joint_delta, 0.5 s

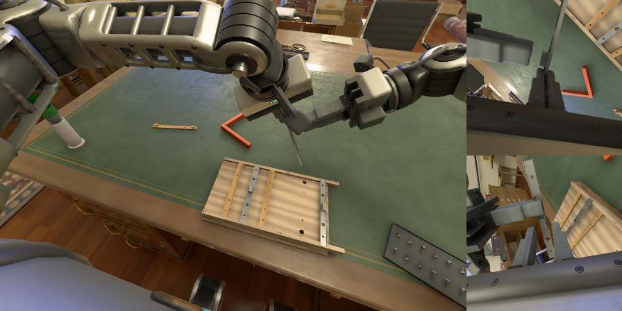R joints 98 40 -108 89 -20 58 -20, 436 -30 213, -27 83 -48, 51 -30 -81, 24. L joints 92 32 -85 120 -116 76 -65, 447 16 212, 50 -29 -81, -28 83 -48, 3. Torso joints 352. Base. Head 17 50. Camera 114 23 461, 61 19 -77, 29 -96 0

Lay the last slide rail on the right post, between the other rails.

R494486497518492464511500 L500500500500500500500497 B500500500 E500500
